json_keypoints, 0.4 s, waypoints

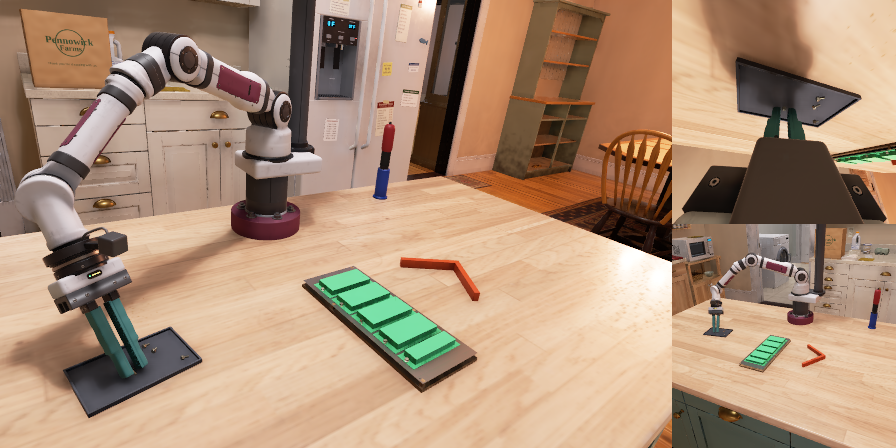R 372 -385 19, 49 23 -84, -42 91 1, 10. Camera 863 -447 431, -73 56 -39, 58 81 9
{"arm": {"points": [313.2, -413.5, 119.8, 378.6, -399.1, 19.1, 366.0, -371.8, 19.3]}}

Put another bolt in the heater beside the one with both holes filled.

{"arm": {"points": [286.8, -425.4, 96.9, 375.7, -400.5, 18.9, 363.1, -373.2, 19.0]}}
